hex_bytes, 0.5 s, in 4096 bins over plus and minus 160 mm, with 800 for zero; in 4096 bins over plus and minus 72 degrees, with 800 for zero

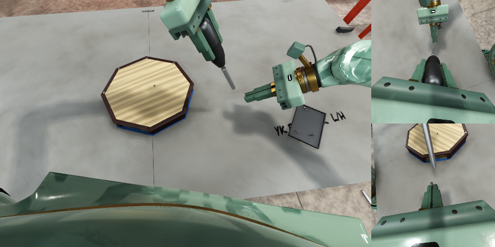R 187 376 264, -73 68 10, 13 0 99, 2. L 59 232 294, 53 84 -7, -40 18 -90, 36. Base. Camera 487, 0 90 43, 100 0 0

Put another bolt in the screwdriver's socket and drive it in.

84E806804800800800FFF86084682581182F813DE4800800800
